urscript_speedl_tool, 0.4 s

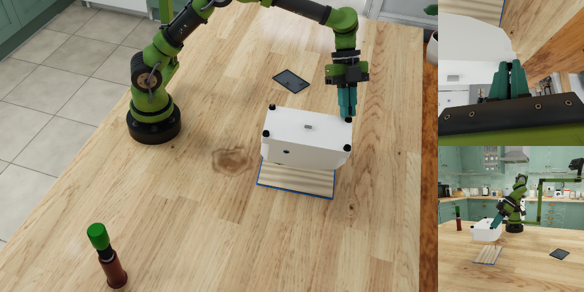R 329 690 746, 10 81 -58, 98 0 18, 8. Camera 904, 0 74 67, 100 0 0

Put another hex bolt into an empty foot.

speedl(in_tool([0.000, 0.000, 0.000, 0.00, 0.00, 0.00]), a=5)
rq_move(192)
